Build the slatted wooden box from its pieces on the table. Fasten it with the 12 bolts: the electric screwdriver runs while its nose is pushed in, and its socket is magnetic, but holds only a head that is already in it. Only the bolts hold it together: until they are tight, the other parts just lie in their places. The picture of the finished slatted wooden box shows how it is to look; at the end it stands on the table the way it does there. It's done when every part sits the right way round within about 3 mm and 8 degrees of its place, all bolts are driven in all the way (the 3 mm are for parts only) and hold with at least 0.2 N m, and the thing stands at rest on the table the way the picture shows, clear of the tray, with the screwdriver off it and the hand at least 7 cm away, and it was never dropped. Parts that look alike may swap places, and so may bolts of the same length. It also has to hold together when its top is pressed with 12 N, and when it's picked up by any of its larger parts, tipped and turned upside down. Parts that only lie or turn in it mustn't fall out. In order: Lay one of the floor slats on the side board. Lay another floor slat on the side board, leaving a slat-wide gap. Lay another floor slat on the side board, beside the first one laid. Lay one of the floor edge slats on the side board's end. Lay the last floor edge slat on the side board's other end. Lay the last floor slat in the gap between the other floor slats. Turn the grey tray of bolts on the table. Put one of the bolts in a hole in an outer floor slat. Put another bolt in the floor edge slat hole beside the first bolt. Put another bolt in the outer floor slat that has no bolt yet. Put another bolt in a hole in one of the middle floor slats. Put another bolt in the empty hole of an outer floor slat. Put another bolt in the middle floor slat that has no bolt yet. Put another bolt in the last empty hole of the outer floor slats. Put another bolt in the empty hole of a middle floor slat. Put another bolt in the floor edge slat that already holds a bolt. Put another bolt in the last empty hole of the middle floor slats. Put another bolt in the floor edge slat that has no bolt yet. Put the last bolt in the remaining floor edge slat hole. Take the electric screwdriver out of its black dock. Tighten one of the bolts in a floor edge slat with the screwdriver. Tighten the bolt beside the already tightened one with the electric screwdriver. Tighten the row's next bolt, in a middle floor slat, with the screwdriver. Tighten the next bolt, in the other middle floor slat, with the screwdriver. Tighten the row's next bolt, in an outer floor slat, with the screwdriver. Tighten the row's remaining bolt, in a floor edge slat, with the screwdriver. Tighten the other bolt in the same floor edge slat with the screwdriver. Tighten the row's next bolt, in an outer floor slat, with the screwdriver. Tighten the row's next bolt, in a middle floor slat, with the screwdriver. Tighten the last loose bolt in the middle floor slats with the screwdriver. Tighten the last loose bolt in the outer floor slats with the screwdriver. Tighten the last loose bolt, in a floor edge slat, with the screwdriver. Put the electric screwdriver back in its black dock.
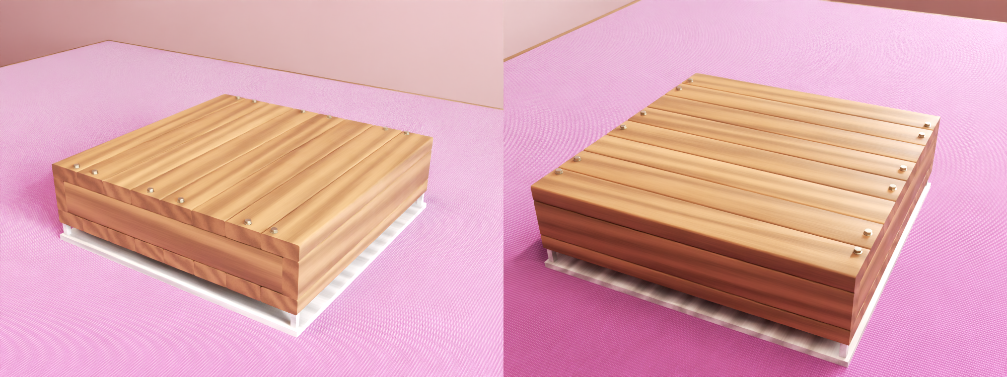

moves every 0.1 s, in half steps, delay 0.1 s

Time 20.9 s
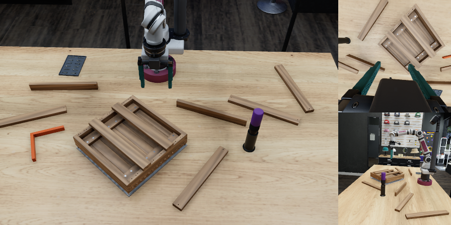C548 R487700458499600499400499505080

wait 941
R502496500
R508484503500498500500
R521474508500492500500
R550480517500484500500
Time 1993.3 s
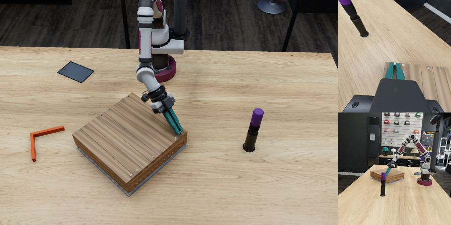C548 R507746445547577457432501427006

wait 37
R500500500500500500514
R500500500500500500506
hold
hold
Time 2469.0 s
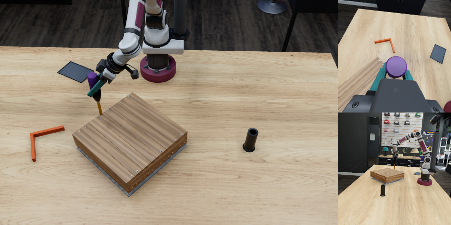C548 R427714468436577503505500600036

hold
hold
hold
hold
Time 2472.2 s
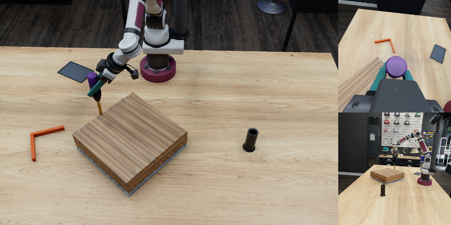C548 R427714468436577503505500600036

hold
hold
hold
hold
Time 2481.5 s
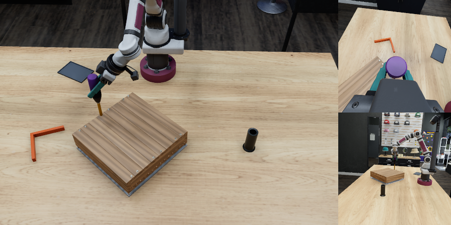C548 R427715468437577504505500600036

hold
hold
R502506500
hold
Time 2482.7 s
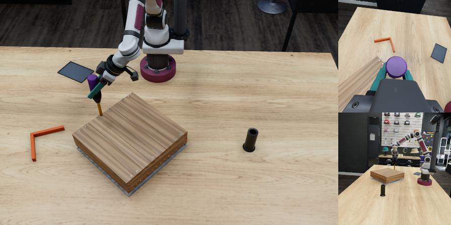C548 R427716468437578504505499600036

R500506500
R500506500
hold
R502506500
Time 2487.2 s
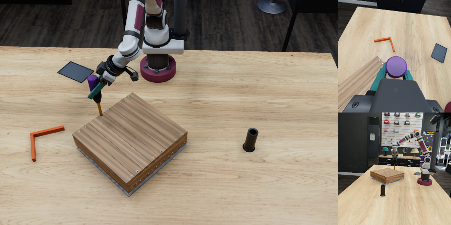C548 R427716468437578504505499600036

hold
hold
hold
hold
hold
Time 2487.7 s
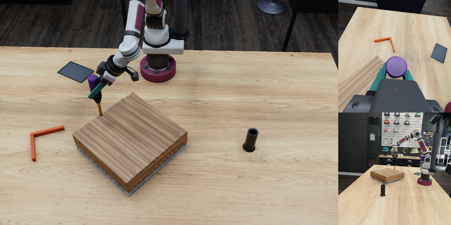C548 R427716468437578504505499600036

hold
hold
hold
hold
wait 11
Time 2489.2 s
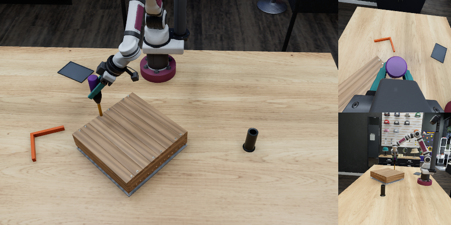C548 R427716468437578504505499600036

hold
hold
hold
hold
hold
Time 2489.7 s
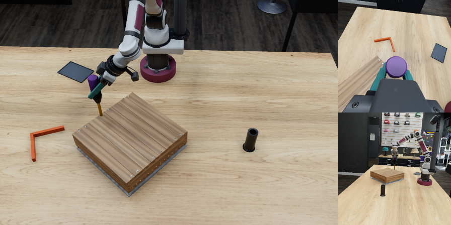C548 R427716468437578504505499600036

hold
hold
hold
hold
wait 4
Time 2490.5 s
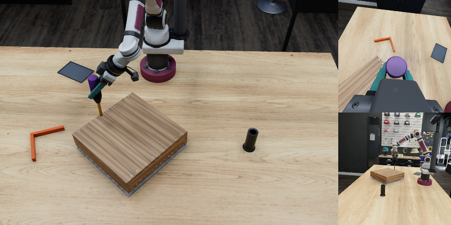C548 R427716468437578504505499600036

hold
hold
hold
hold
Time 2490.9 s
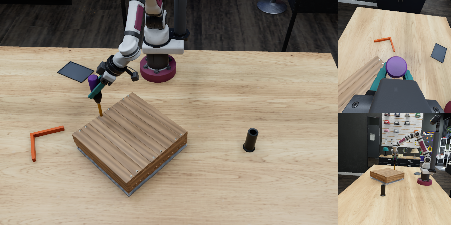C548 R427716468437578504505499600036

hold
hold
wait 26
R500504500
R500492500
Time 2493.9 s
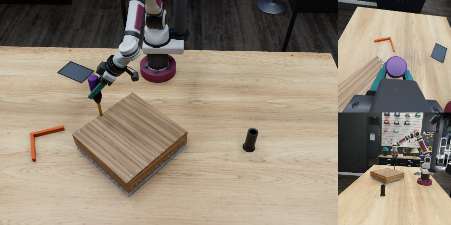C548 R427716468437578504505499600036

R503478505
R519472522
R533470534500500500500
R529484532
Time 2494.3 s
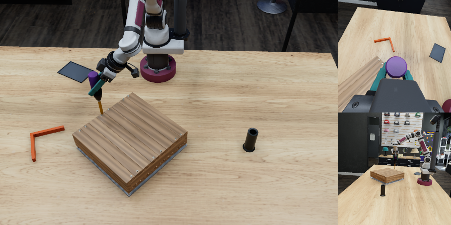C548 R429713470438578503505499600036

R519500522
R510502512
hold
R500498500
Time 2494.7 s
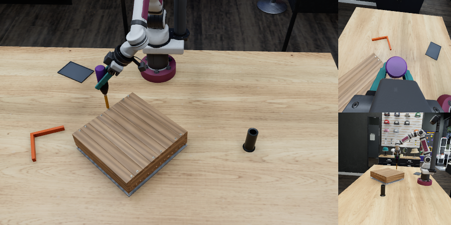C548 R433712475437578504505500600036

hold
hold
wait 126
R502502498
R504506499
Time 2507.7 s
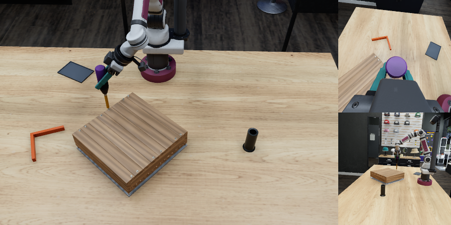C548 R433712475437578504505500600036

R502506498
R500506500
R500506500
R502504500
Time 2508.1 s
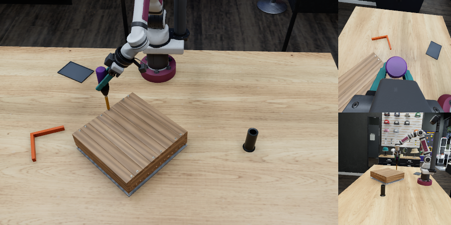C548 R434713475437578504505500600036

R502504500
hold
R500504500
R500506500
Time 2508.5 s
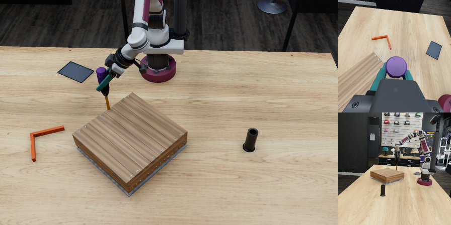C548 R434714475437578504505500600036

R500506500
R500506500
hold
R500506500
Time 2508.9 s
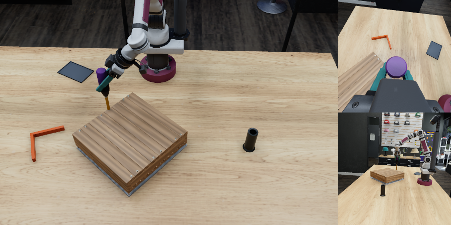C548 R434715475437578504505499600036

hold
R500506500
hold
hold
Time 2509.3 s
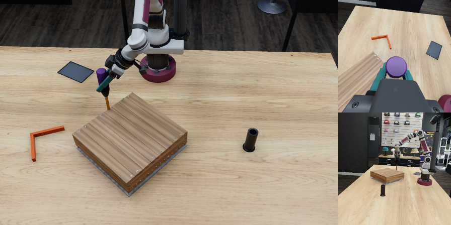C548 R434715475437578504505499600036

R500506500
hold
hold
hold
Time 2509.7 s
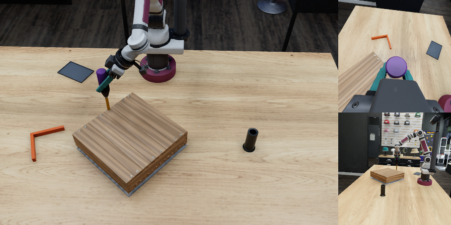C548 R434715475437578504505499600036

R500506500
hold
hold
R500506502
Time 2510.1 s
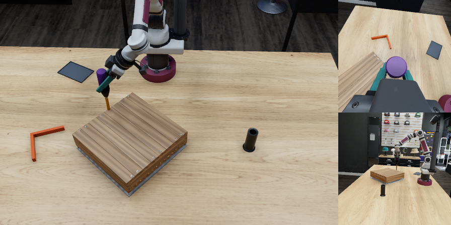C548 R434715475437578504505499600036

hold
hold
R500506500
hold
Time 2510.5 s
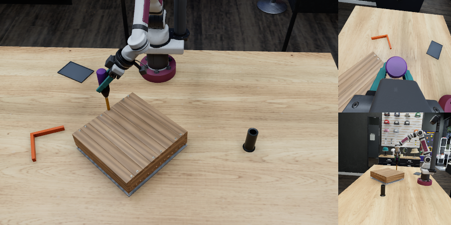C548 R434715475437578504505500600036

hold
hold
R500506500
hold
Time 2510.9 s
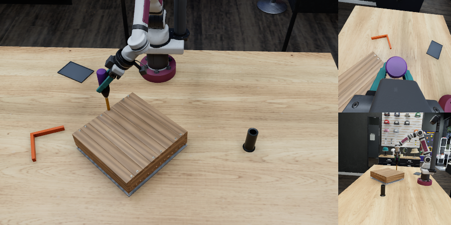C548 R434716475437578504505500600036

R500506500
hold
hold
R500506500
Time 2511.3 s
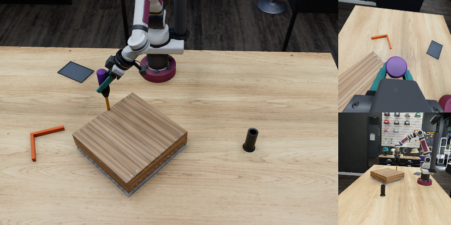C548 R434716475437578504505499600036

hold
R500506500
hold
R500506500
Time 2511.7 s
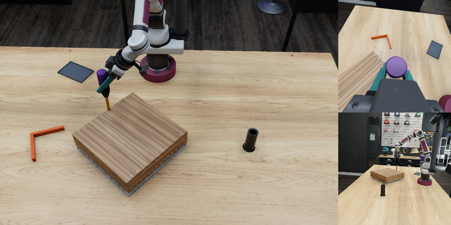C548 R434716475437578504505499600036

hold
R500506500
hold
R500506500
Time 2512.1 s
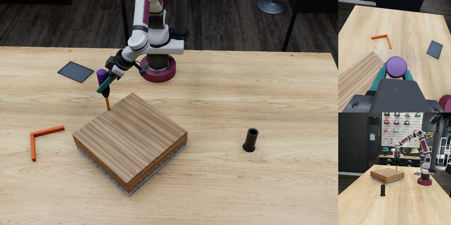C548 R434716475437578504505499600036

R500508500
hold
hold
hold
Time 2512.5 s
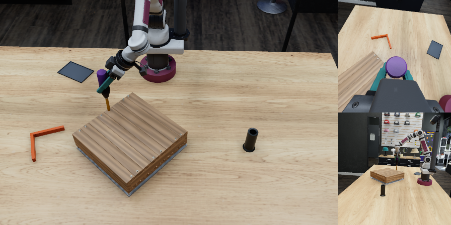C548 R434716475437578504505499600036

R500508500
hold
hold
hold
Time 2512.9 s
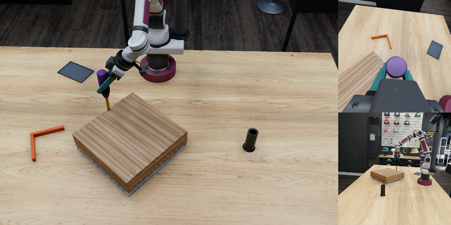C548 R434716475437578503504499600036

hold
R500508500
hold
hold
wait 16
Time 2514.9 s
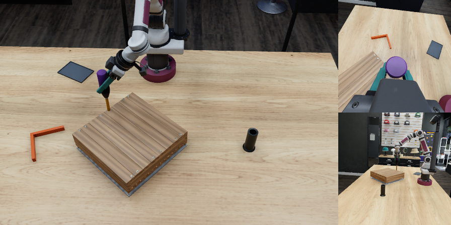C548 R434716475437578504505499600036

hold
hold
hold
hold
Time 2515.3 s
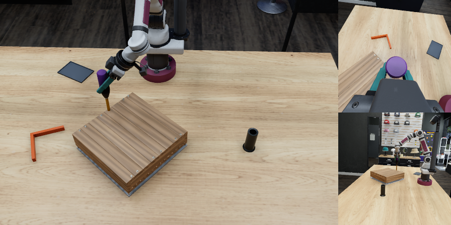C548 R434716475437578504505499600036

hold
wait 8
R500504500
R500490500
R506478509
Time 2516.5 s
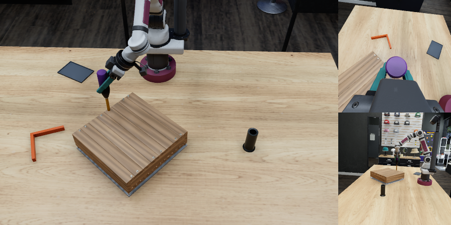C548 R434716475437578504505499600036

R525476529
R543476546500500498500
R549484553
R546492551
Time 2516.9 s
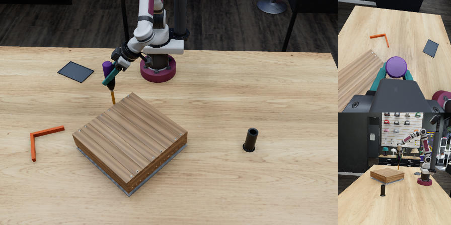C548 R440711482438578503505500600036

R532500536
R519504522
R508502510
hold
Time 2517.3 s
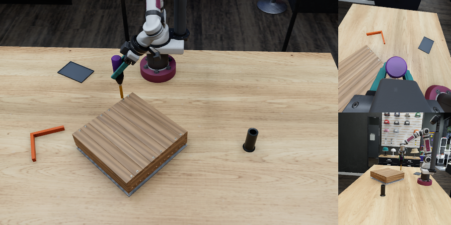C548 R446712489438578503505500600036

hold
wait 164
R502502500
R504506499
R504504499
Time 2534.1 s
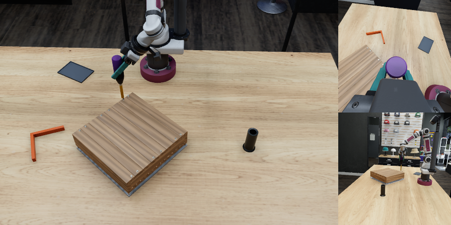C548 R446712489438578504505500600036

hold
hold
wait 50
R500500500
hold
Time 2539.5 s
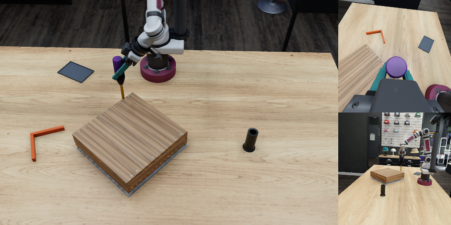C548 R447713489438578504505500600036

R500502502
hold
R500502500
hold
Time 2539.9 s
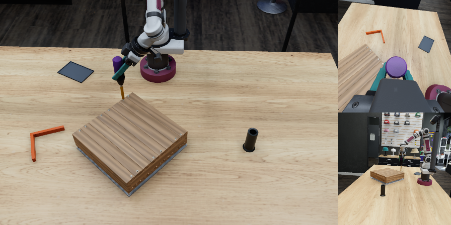C548 R447713489438578503505500600036

R502502500
hold
R500502500
hold
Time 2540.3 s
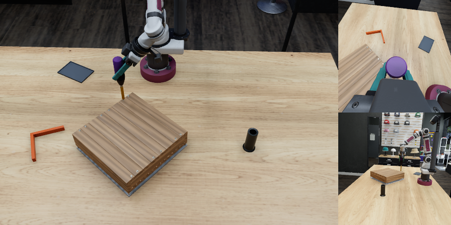C548 R447713489438578504505500600036

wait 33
R500504500
hold
R500504500
R500506500
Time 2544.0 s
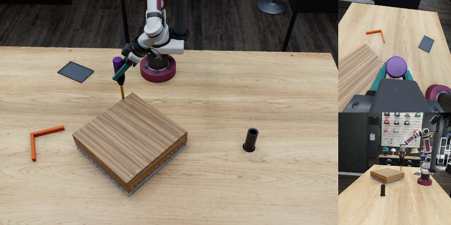C548 R447714489438578504505500600036

hold
R500506500
R500506500
hold
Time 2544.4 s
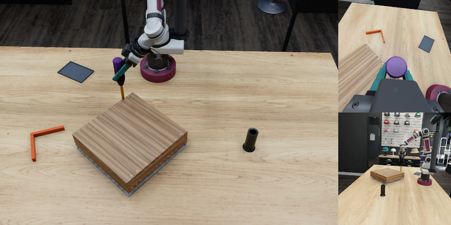C548 R447714489438578504505500600036

hold
R500506500
hold
hold
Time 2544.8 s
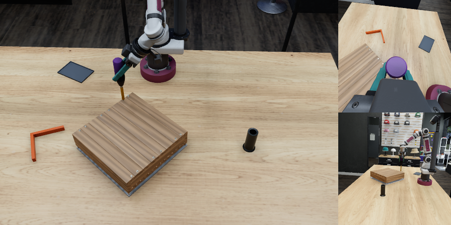C548 R447715489438578504505500600036

hold
R500506500
hold
hold
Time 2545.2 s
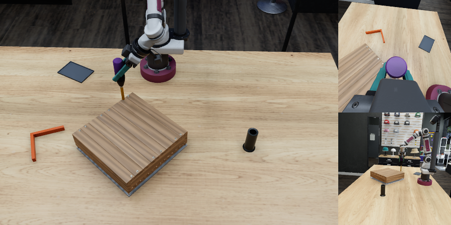C548 R447715489438578504505500600036

hold
R500506500
hold
hold
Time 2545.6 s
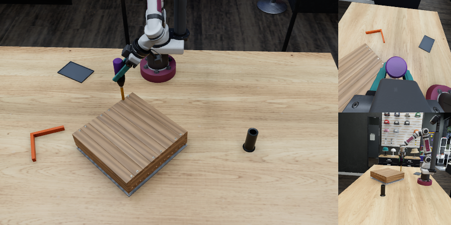C548 R447715489438578504505500600036

hold
R500506500
hold
hold
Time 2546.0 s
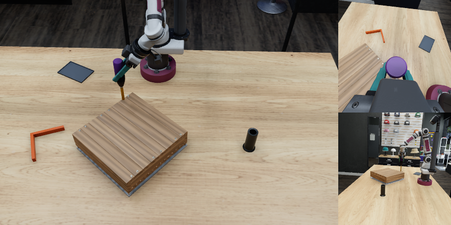C548 R447715489438578504505500600036

hold
R500506500
hold
hold
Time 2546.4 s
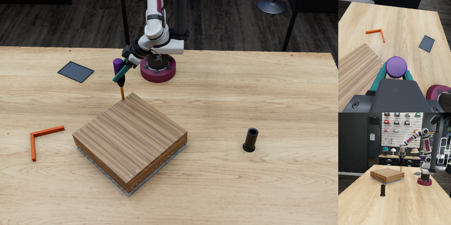C548 R447715489438578504505500600036

hold
R500506500
hold
hold
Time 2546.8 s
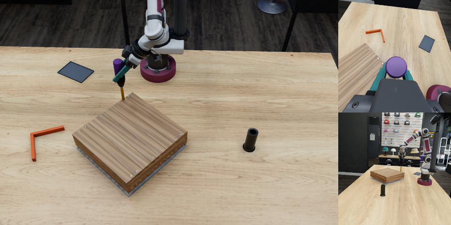C548 R447716489438578504505499600036

hold
R500506500
hold
R500506500
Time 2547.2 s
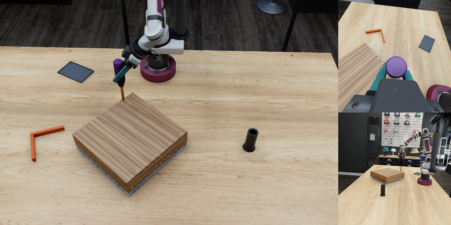C548 R447716489438578504505499600036

hold
hold
R500506502
hold
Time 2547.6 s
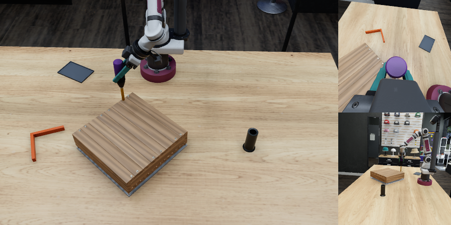C548 R447716489438578504505499600036

R500506500
hold
hold
hold
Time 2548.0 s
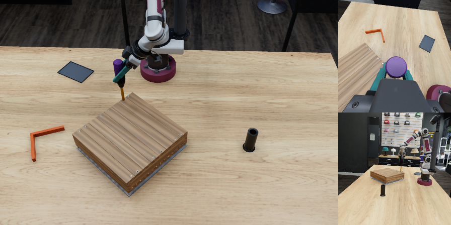C548 R447716489438578504505499600036

R498506502
hold
R500506500
hold
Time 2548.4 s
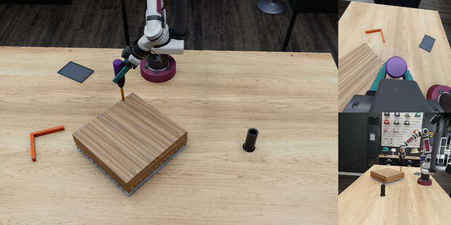C548 R447716489438578503505500600036

hold
hold
R500506502
hold
